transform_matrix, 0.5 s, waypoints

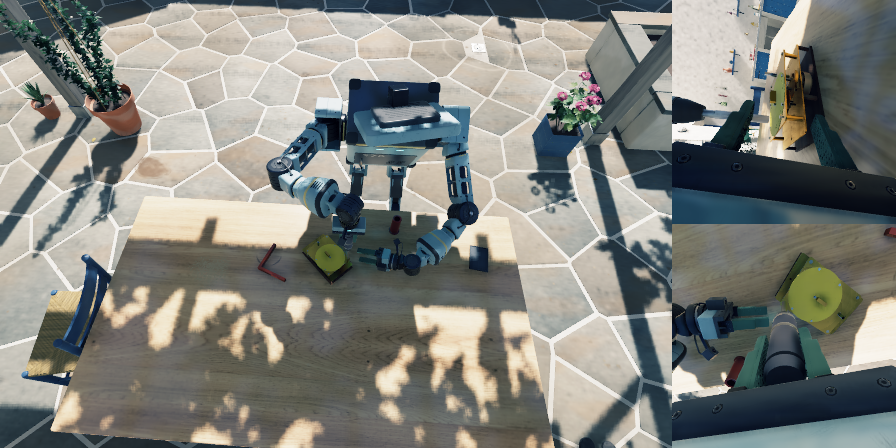R 540 -141 1024, -1 1 -100, 0 -100 -1, 34. L 517 -83 838, -22 -96 -17, 4 17 -99, 66. Base. Camera 1157 -151 2187, -50 -3 -86, -6 100 0
right matrix: 1.000 -0.001 -0.011 0.540 -0.001 -1.000 0.010 -0.141 -0.011 -0.010 -1.000 1.024; gripper: 0.034
left matrix: -0.974 0.043 -0.222 0.517 0.226 0.165 -0.960 -0.083 -0.004 -0.985 -0.170 0.838; gripper: 0.066
base: 0.000 0.000 0.000

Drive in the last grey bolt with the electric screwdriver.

right matrix: 1.000 -0.002 -0.013 0.542 -0.002 -1.000 0.000 -0.140 -0.013 0.000 -1.000 1.021; gripper: 0.024
left matrix: -0.974 0.043 -0.222 0.516 0.226 0.165 -0.960 -0.083 -0.004 -0.985 -0.171 0.838
